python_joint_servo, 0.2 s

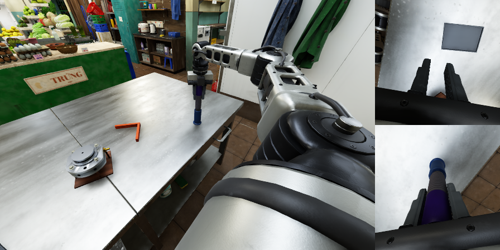R joints 95 71 -95 62 -89 91 35, 443 -568 167, 0 0 -100, -71 -70 0, 31. L joints 100 47 -100 99 -84 86 -28, 460 211 172, 0 0 -100, 98 18 0, 24. Torso joints 372. Base. Head -50 40. Camera 95 -65 495, 49 -59 -64, -77 -64 0
right.servo_j([1.650, 1.247, -1.650, 1.074, -1.552, 1.582, 0.617])
right.gripper.move(0.031)
left.servo_j([1.737, 0.813, -1.745, 1.734, -1.468, 1.500, -0.484])
left.gripper.move(0.024)
torso.move(0.372)
base.move(0.000, 0.000, 0.000)
head.move(-0.873, 0.699)

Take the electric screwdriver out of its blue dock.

right.servo_j([1.653, 1.248, -1.649, 1.075, -1.553, 1.585, 0.617])
right.gripper.move(0.021)
head.move(-0.870, 0.699)
